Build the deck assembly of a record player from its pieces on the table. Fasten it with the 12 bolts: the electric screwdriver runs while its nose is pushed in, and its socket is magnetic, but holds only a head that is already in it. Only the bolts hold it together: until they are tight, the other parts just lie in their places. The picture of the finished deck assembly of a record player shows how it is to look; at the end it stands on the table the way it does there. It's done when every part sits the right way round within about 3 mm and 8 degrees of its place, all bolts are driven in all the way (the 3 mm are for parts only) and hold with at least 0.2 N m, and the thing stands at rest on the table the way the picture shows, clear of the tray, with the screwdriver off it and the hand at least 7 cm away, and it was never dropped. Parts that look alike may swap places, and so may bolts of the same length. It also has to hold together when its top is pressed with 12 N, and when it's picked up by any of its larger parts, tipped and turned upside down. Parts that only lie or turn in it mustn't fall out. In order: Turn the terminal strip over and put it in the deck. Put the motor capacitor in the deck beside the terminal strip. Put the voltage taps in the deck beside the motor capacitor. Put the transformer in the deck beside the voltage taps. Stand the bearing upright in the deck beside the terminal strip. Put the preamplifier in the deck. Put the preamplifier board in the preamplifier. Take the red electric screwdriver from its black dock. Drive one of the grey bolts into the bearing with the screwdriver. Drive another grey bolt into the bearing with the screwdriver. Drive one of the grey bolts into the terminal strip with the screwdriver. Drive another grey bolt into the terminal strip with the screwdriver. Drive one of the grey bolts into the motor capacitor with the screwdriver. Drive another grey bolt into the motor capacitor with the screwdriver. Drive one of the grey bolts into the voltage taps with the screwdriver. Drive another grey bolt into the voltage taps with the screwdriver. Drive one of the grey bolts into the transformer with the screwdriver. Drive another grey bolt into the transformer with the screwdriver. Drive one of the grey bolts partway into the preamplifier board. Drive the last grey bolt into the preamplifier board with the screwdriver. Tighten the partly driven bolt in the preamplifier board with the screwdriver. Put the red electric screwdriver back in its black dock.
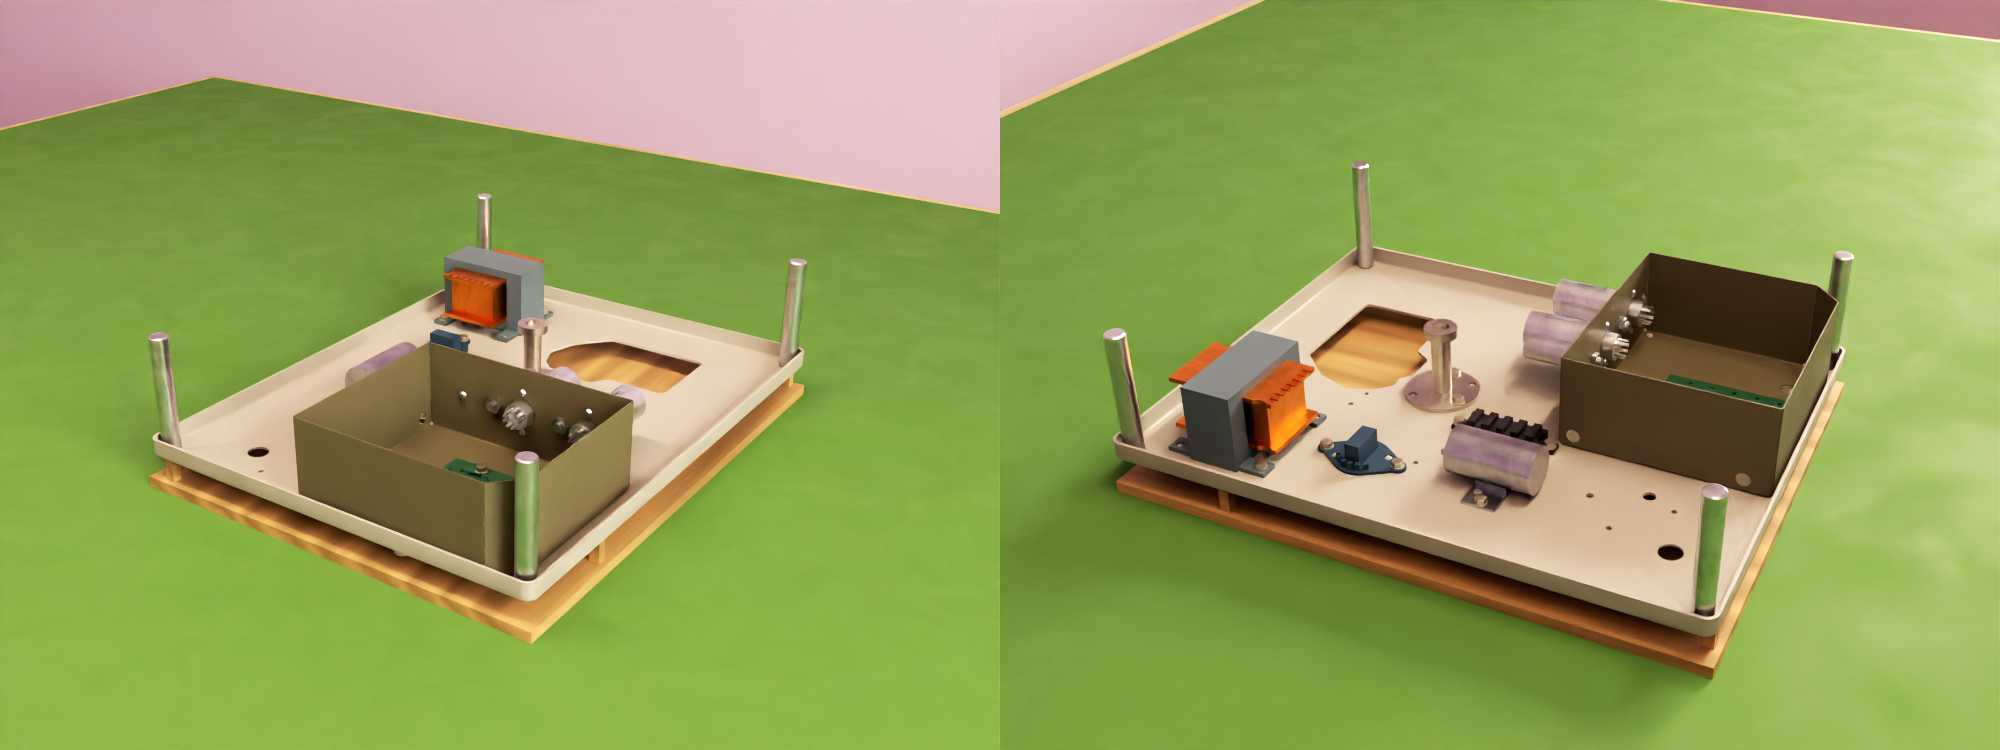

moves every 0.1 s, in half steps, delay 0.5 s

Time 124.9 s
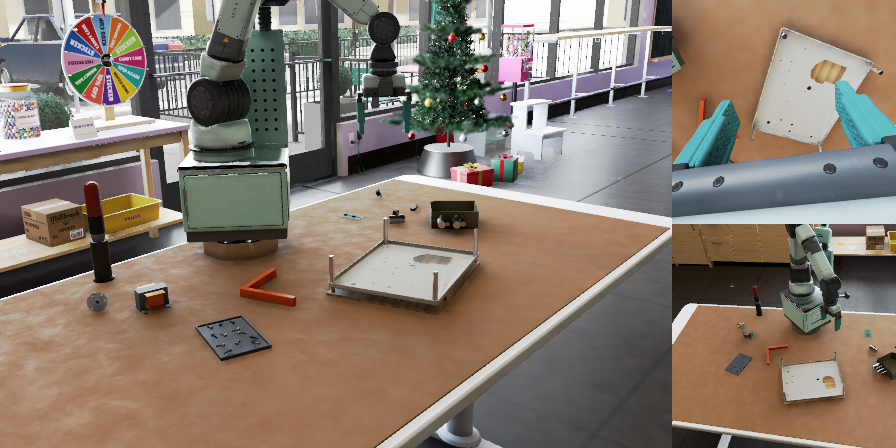C517 R526567638500600500600500505094e458463641

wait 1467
R501494504502502499500
R504484516509504498500
R511486536516506496500
R518508563521508493500
R523532583522510494460
R524550592524510494460
R524560592524510494460
R525564590522510494460
R523566587522508494460
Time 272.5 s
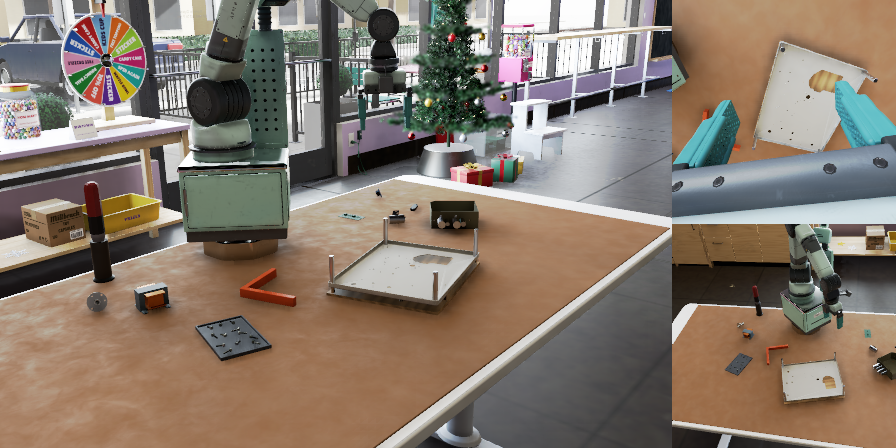C517 R527565643503600507600497502094e457462642

R524568586522508494469
R523568583522508496500
R525570584524508496500
R526572586524508496500
R525572584524510496500
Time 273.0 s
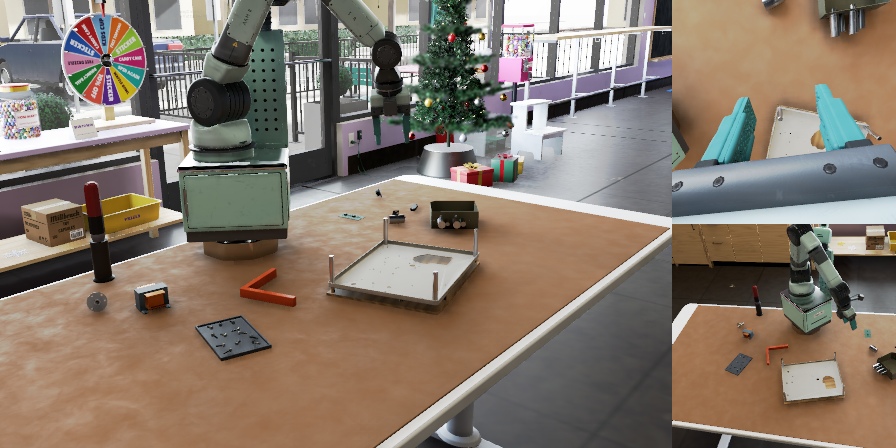C517 R534579667509596527599493492052e467467639

R525570584522508496500
R525572582522508496500
R525572582524508496500
R523574581523508498500
R525574582523508498500
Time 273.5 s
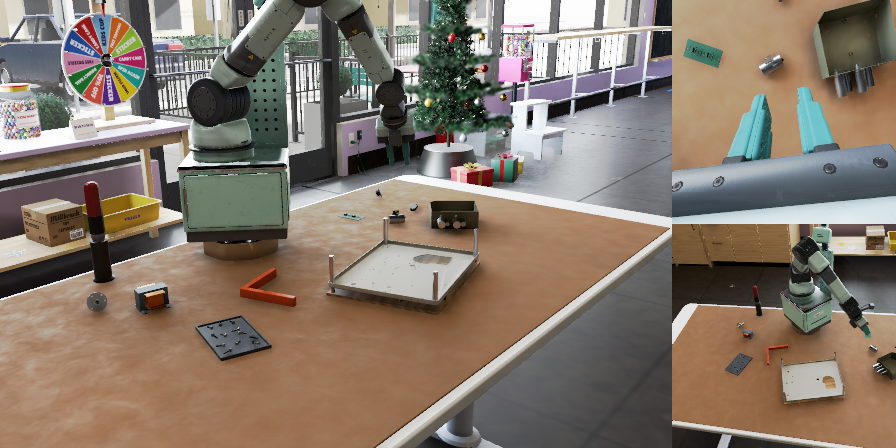C517 R540597689515588545598492483029e485481633

R523574583526508497500
R523574581526508497500
R524570577525508499500
R524562569523506498500
R519548553517504498500
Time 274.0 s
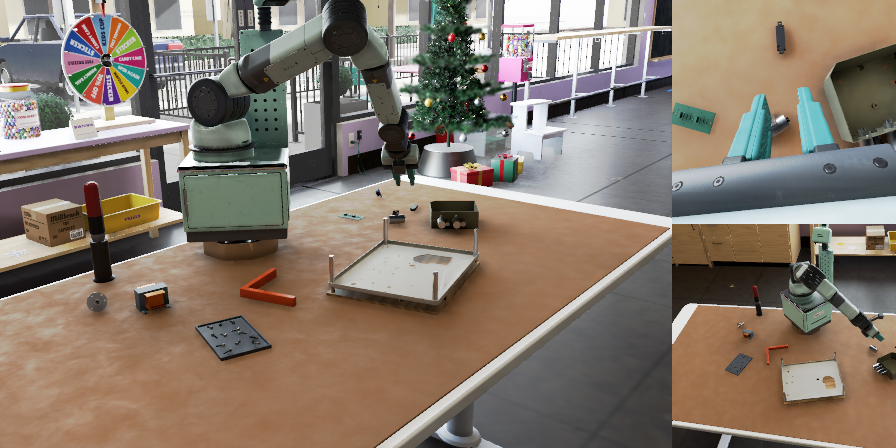C517 R546616710520578560597494475029e504506629

R512530532511502499500
R506514516
hold
hold
hold
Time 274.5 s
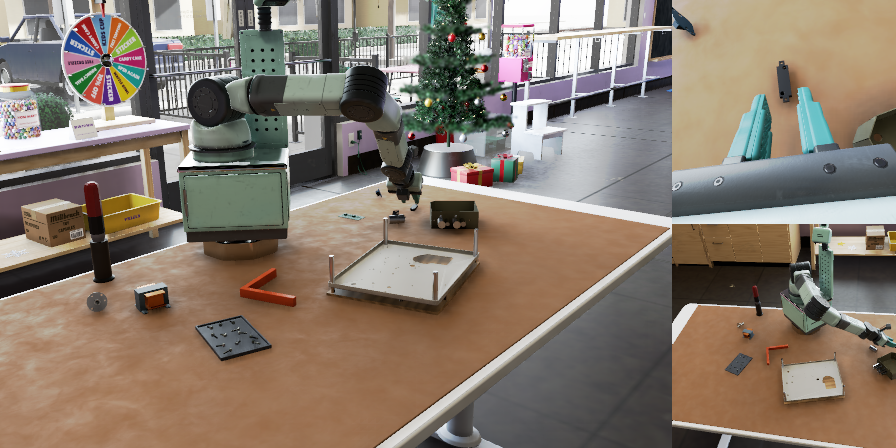C517 R552633730525563574595500468029e514543627

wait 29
R501502502
R503508511
R503514518499500502500
R505514518
R505512514
R506510510502500501500
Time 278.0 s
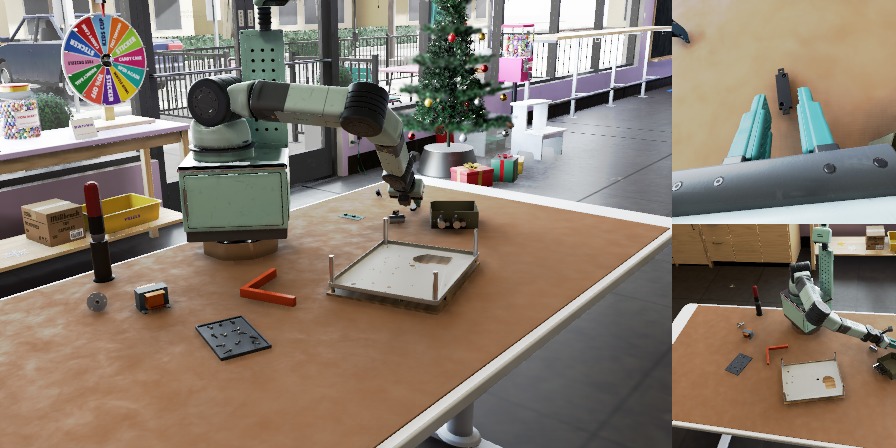C517 R553636733525561575595500468029e514552628

R504508509
hold
hold
R500500500500502500497
hold
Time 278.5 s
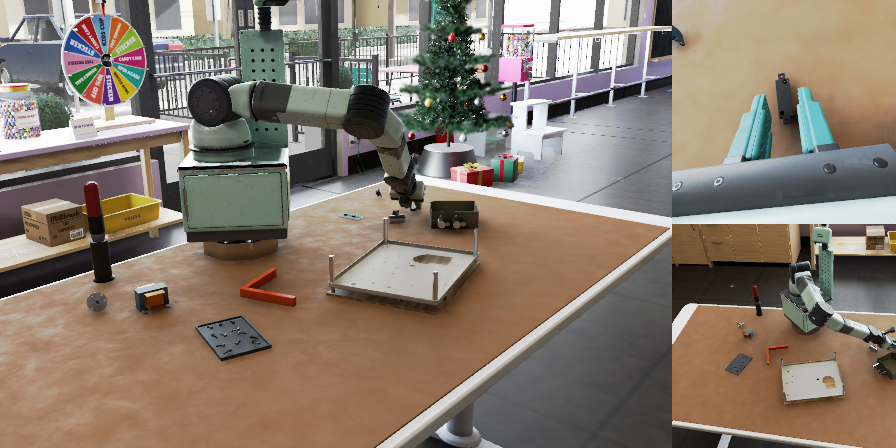C517 R554639736525561575595501468029e515554632

R500500500499500502497
hold
R500500500500500500497
hold
R500500500500500500497
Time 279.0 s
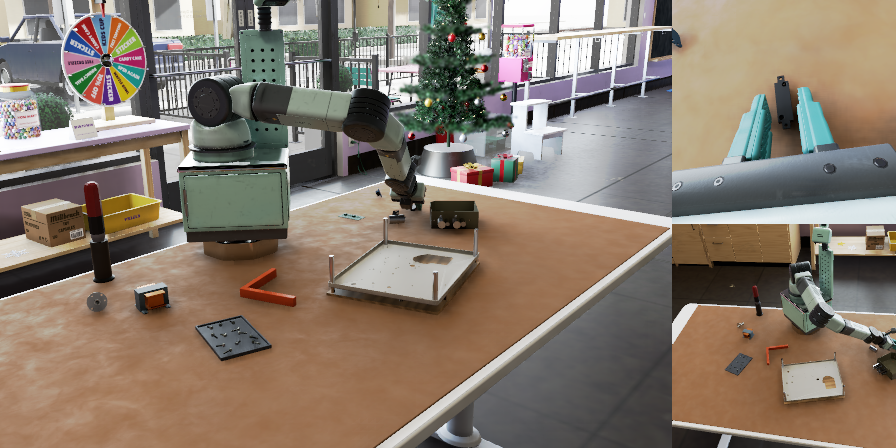C517 R555640737525560576595501468026e515556632

hold
R500500500500500500497
hold
R500500500500500500497
hold
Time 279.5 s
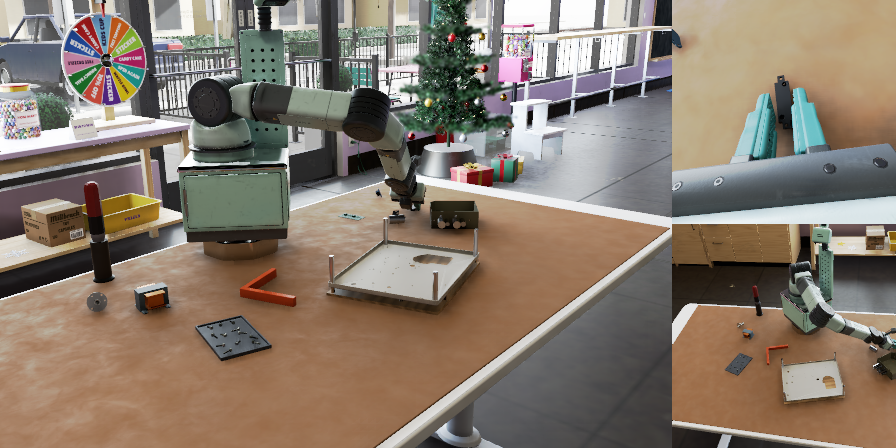C517 R555640737525561576595502468020e515555633

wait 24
R500498500
R499486498497498495500
R499476498494496490500
R500474492488492482500
R499476487484488477500
R500480479481488472500
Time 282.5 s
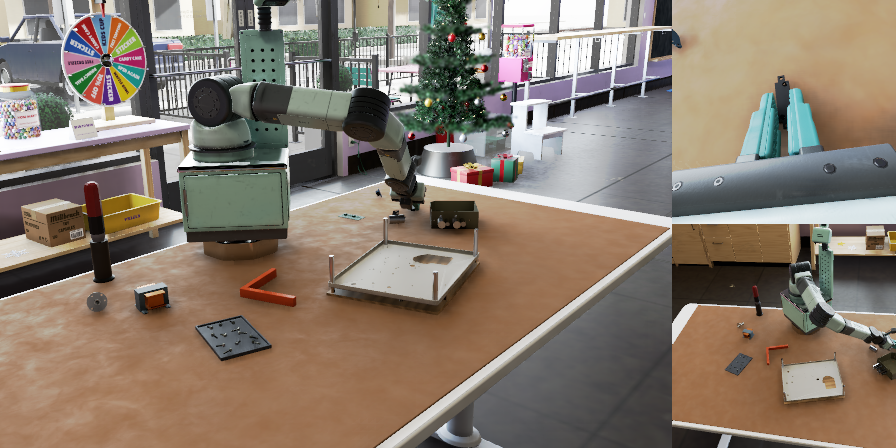C517 R555640737525561576595502468014e515555633

R499482473478486469500e501438513
R498486470477486471500
R498486468477486471500
R497490466476486473500
R499488465476484473500
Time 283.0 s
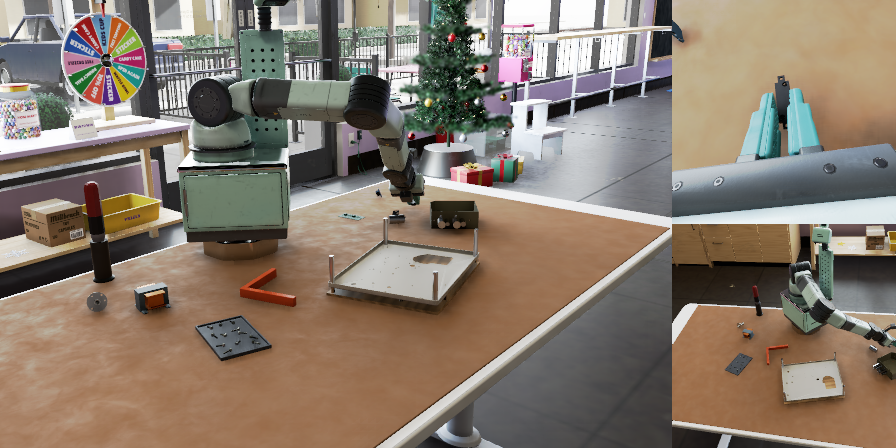C517 R555635736528563572596489473014e516547633

R499490465476484473500
R499492465476484473500
R498494462474484474500
R499494460474484474500
R500494463473484476500
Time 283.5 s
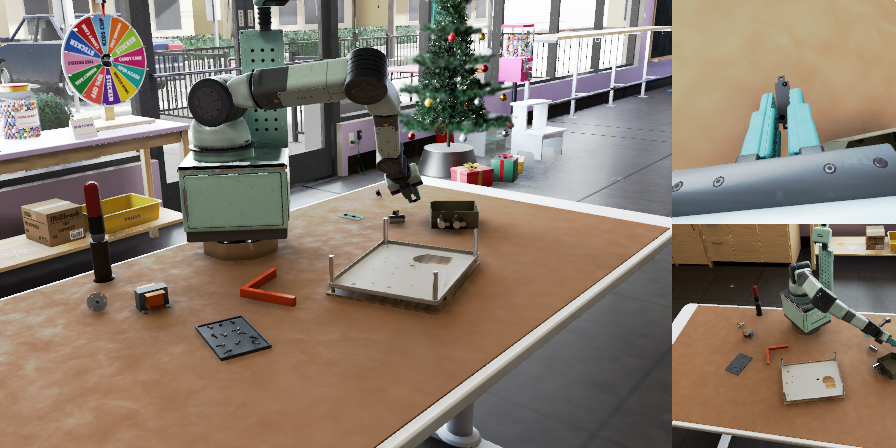C517 R554631728537568563591460490014e515532636

R500494463473484476500
R498494462473484476500e489458539
R499496460473484476500
R499496460471484477500
R497498460471484477500
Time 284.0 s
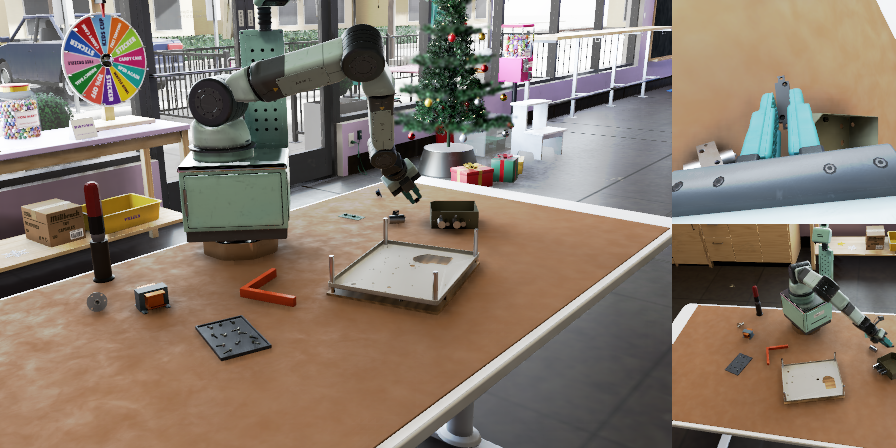C517 R554629718545571553578440514014e513521641

R499498460471484477500
R497500460470484479500
R499498460470484481500
R497500460468484481500
R497500460468484481500
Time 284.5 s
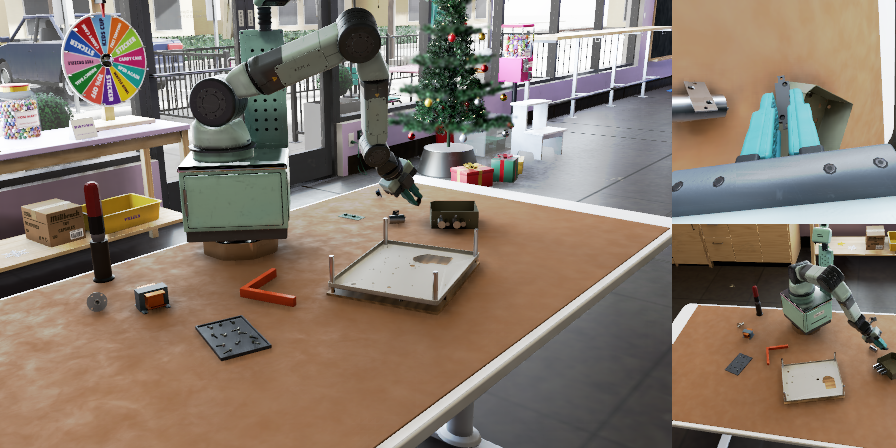C517 R553627708553573543561431540014e511511650

R497500460468484481500
R499500460469484483500
R496502462469484483500
R496504462467486483500
R496504462467486485500
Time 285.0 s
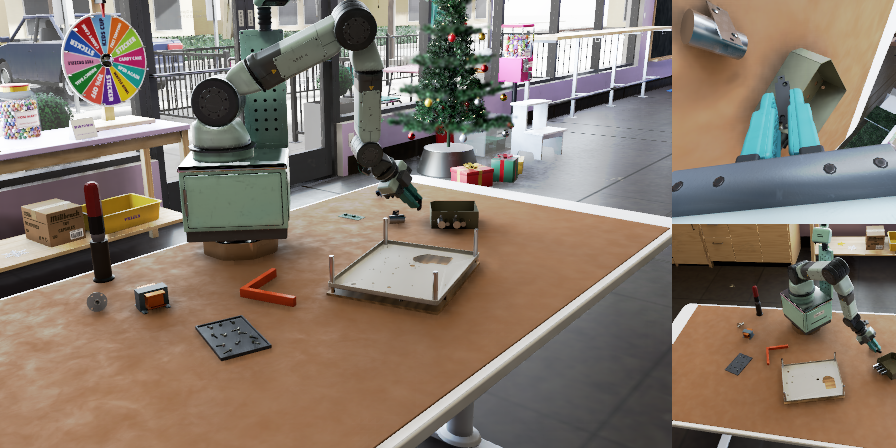C517 R553627698561572532540436566014e509506658

R496506463467484485500e498510545
R496506463467486485500
R493508467464486486500
R494510469464486486500
R491514473464486486500
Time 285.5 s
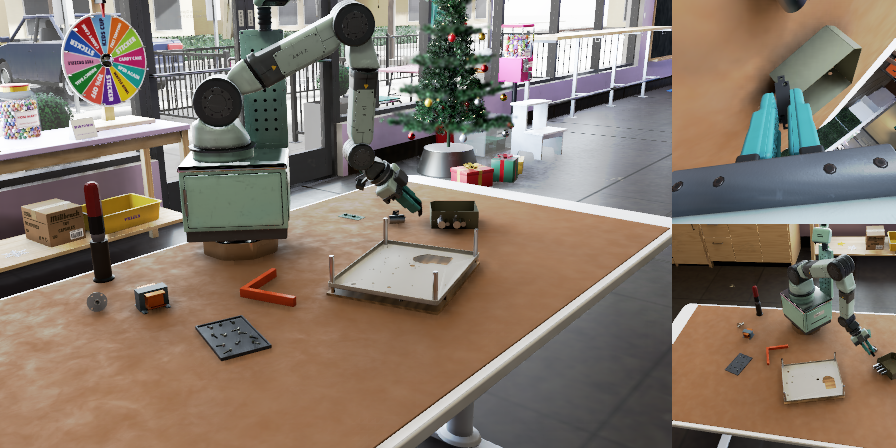C517 R552627688569569522520453586014e508505667

R489514478468488489500e507532527
R485520486475492491500e512532510
R484524491485494496500
R480522499492498500500
R479514500498500506500
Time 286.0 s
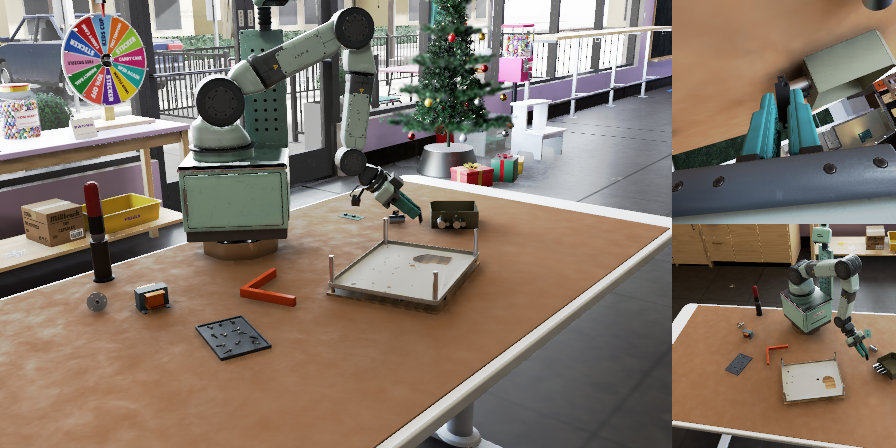C517 R550629679575565511503481598014e508510678

R477510500500500516500
R478506498498500529500
R473506499498500537500
R469508500497500541500
R473510499497500541500
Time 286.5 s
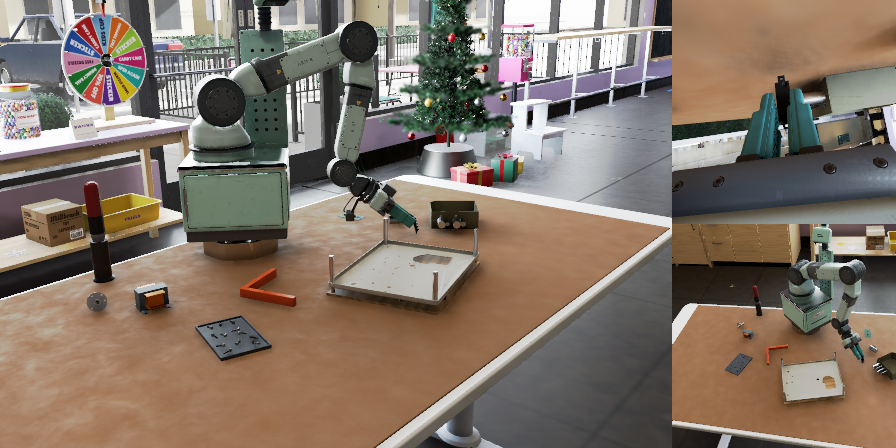C517 R546634676579562504495500600014e510517682

R476510497499500541500
R480512497499500541500
R480514499497500541500
R484516500497500541500
R485518500499500541500
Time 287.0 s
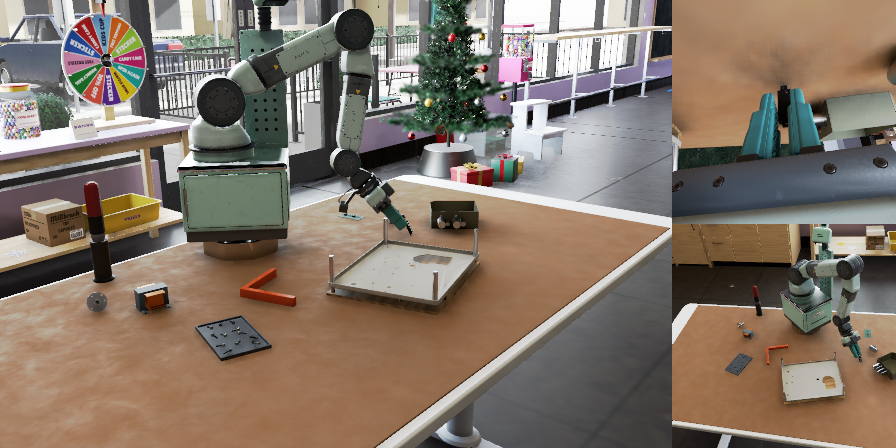C517 R540636675562578503495500600014e507509679

R490518499499500541500
R494518500498500539500
R496514499498500531500
R498508499499500520514
R501504498499500510509
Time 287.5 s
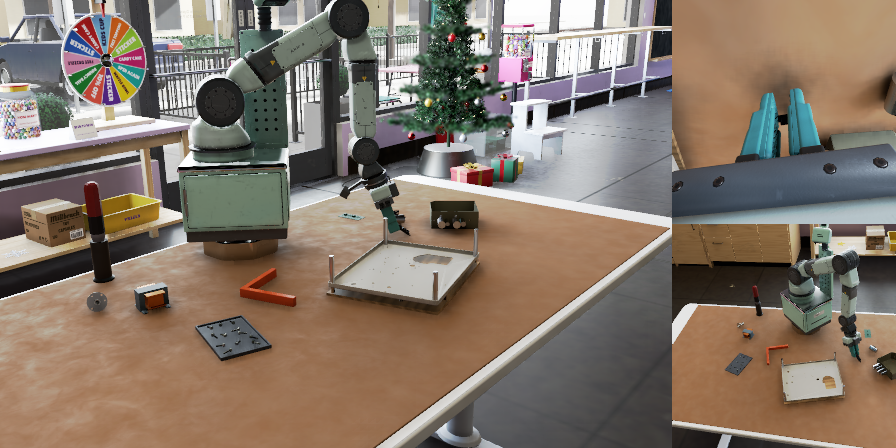C517 R534639675531595502495500600014e505502675

hold
R500502500
hold
hold
hold
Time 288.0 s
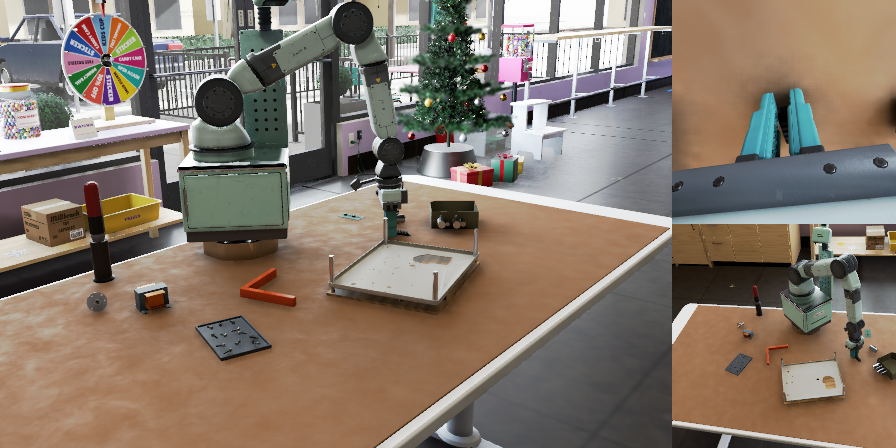C517 R533642675502600500495500600014e508505671

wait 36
R504500499
R514500502
R522498502500498500500
R524498503
R522498502
R518500501
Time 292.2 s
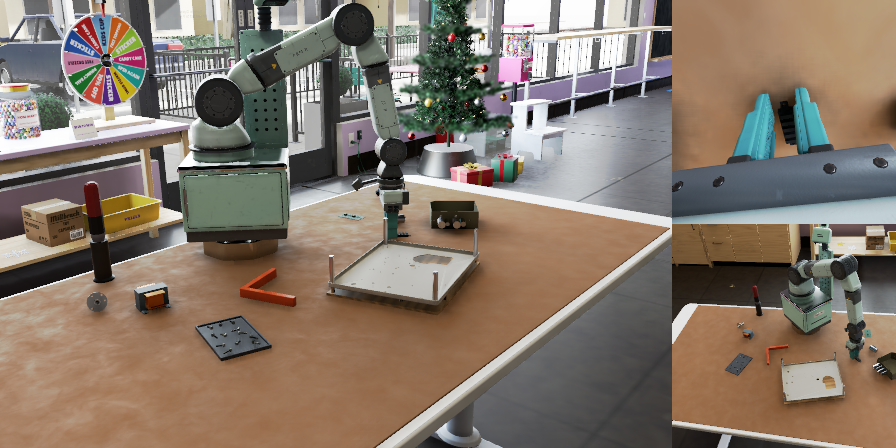C517 R533643675501600500495500600023e508506671

R513500499
hold
hold
R499500502500500500477
hold
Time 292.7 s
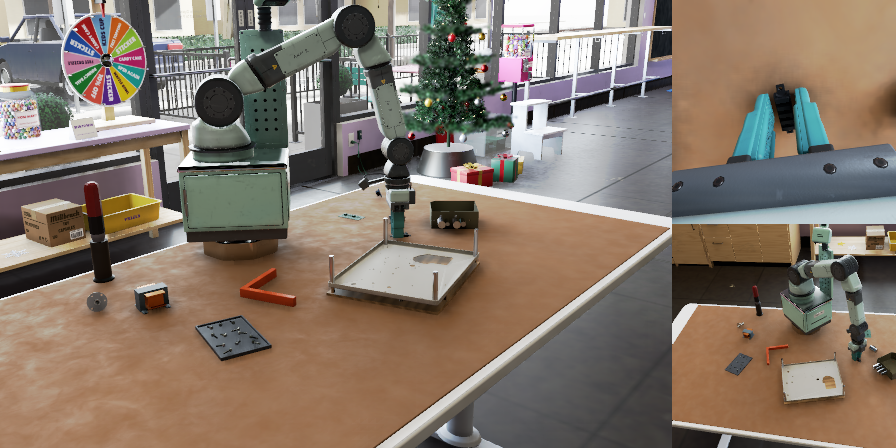C517 R538642675501600500494500600023e509507671

R500500500
hold
hold
hold
hold
hold
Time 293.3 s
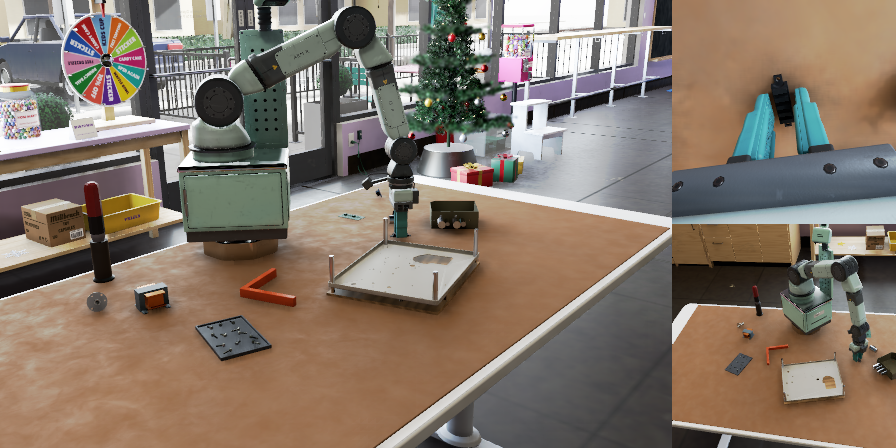C517 R539642675501600500494500600019e509508671

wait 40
R500488500
R500468500
R499442498500492500500
R500424494500482500500
R498412477500474500500
R495414459499470502500
R490426437499468502500
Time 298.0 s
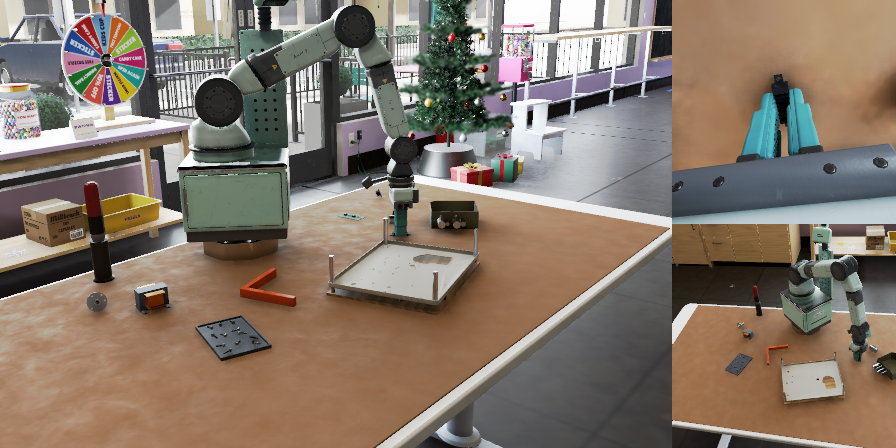C517 R539641675501600500494500600013e509507670

R489440418500468500500
R487464405500468500500
R487482397500468500500
R487498397500468500500
R486506394500468500500
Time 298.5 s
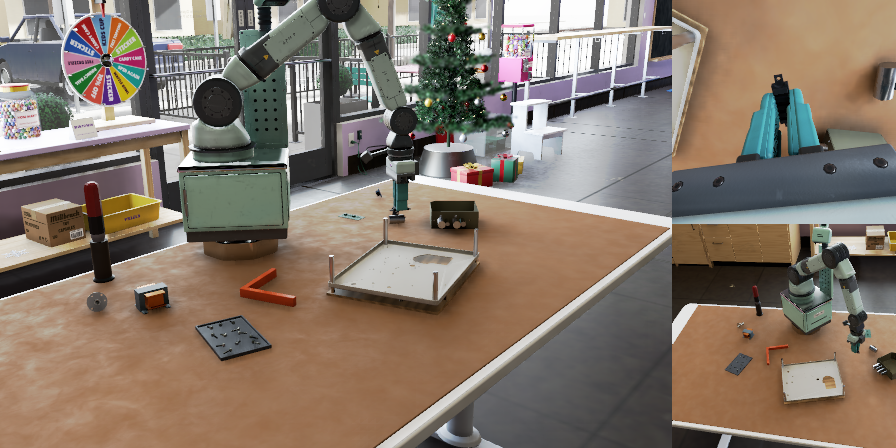C517 R538620669501600500475500597013e500492664

R487514399500468500500
R487522397500470500500
R488530399499470498500
R487534399499468498500
R487538403500468500500
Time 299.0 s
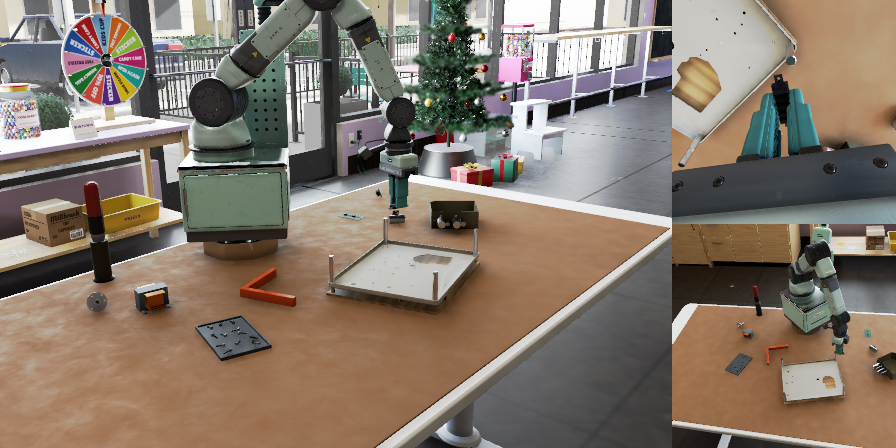C517 R535614644501600500448500585013e493485644

R487544405500468500500
R489550418498468499500
R491556427499468498500
R494550453499476498500
R496540476500486500500
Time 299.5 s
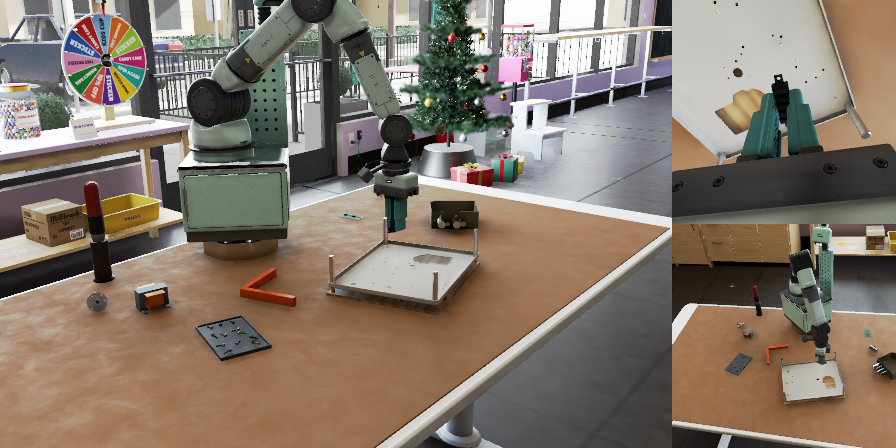C517 R531621617501600500425501567013e490490624

R501524496
hold
hold
hold
hold
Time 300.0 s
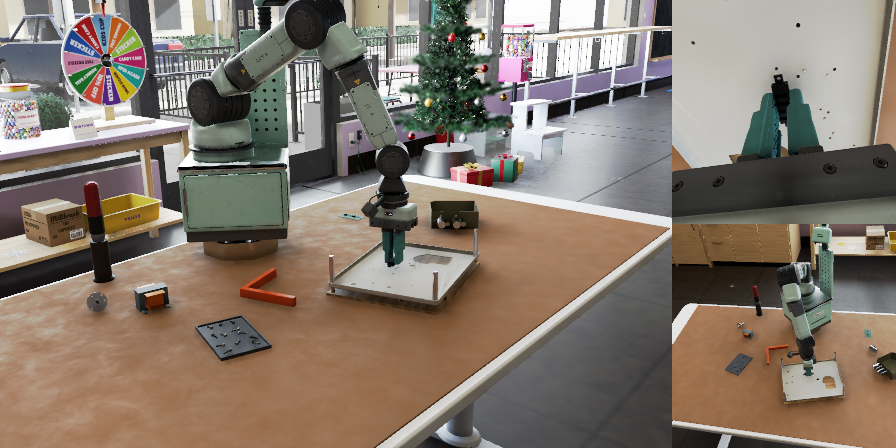C517 R529634600502600500411502546013e489503606

R500500500
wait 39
R501502498499500498500
R501504498
R500508500
R500508500
R500506500
R500504500
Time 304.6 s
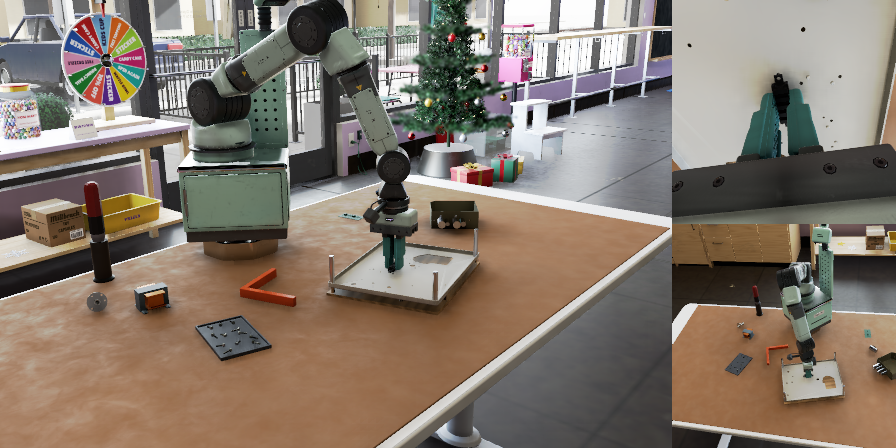C517 R529636599501600500411501545013e490505606

hold
hold
hold
hold
hold
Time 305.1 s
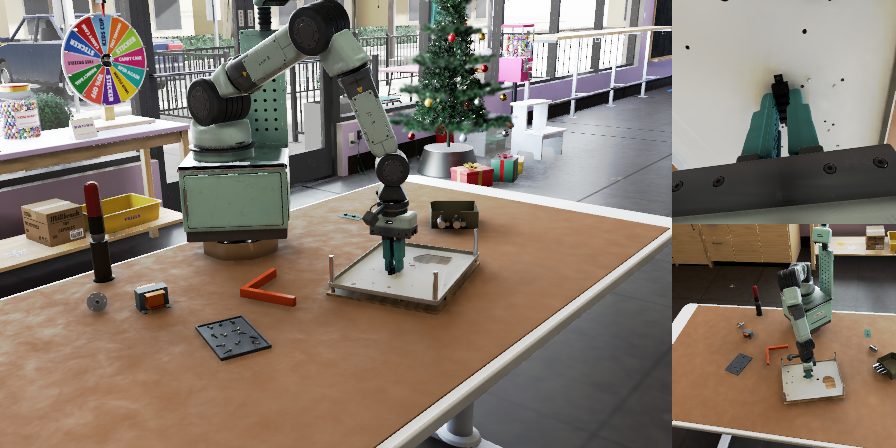C517 R529637599502600500411502545013e491506606

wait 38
R500502500500500500514
R500502500500500500509
hold
hold
hold
hold
hold
hold
hold
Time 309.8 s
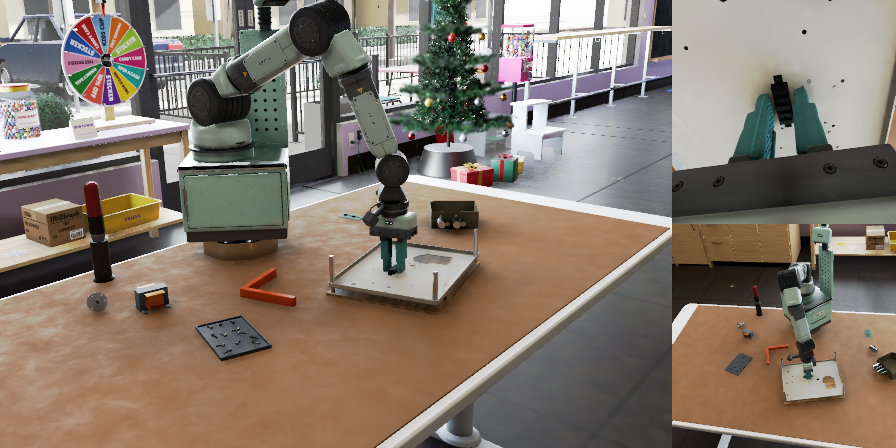C517 R529638599502600500411502545022e491506606

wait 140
R500490500
R500468500502498501500
R500442506508494502500
R502420517515488504500
R504412537522484504536
R509416558524482503500
R511434582526482503500
R514456599526482503500
R516478606525482501500e512508503
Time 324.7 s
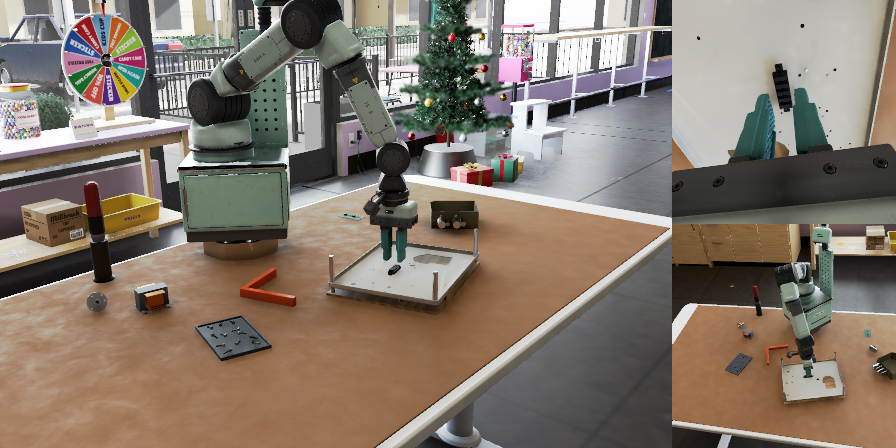C517 R529629600502600503409500542022e487502605

R516494608525484501500
R513502610525484501500
R513510610525484499500
R513516610525484499500
R514522608523486498500
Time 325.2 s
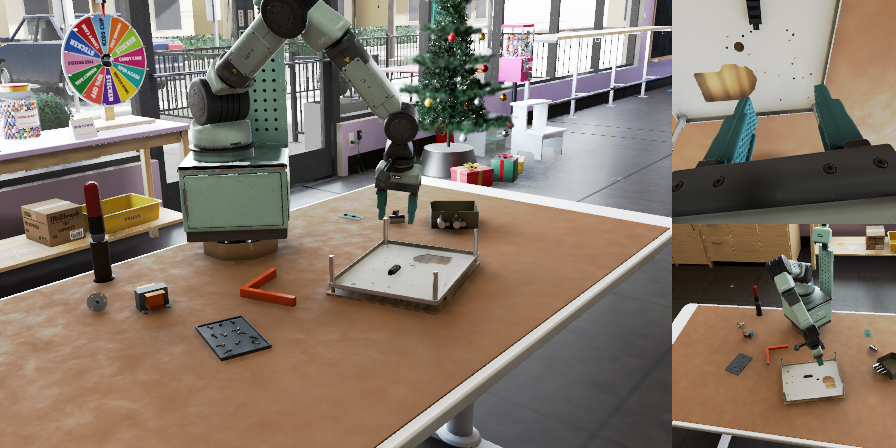C517 R532612619497597524404491526058e477496601

R514526608524486496500
R513530603524486496500
R512532601524486496500
R509536604524486494500
R507540602524486494500
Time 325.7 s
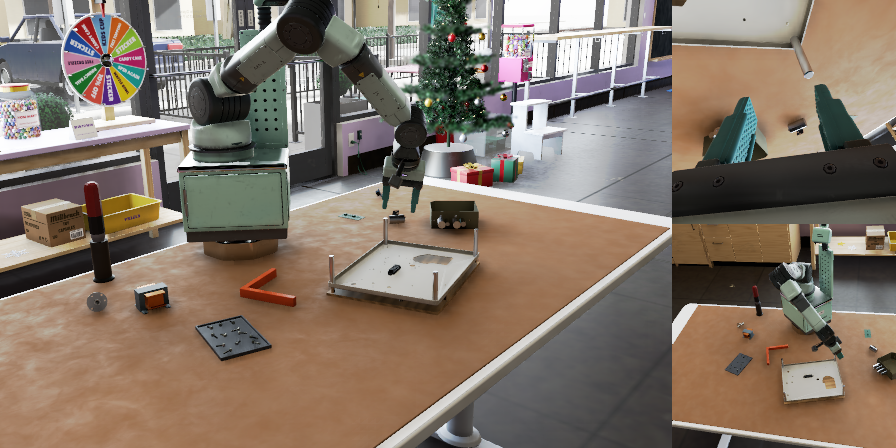C517 R535614647493590543401487510058e484503601

R508542600524488494500
R506548597527488493500
R503550592527488493500
R499548579522490494500
R496538559516492494500
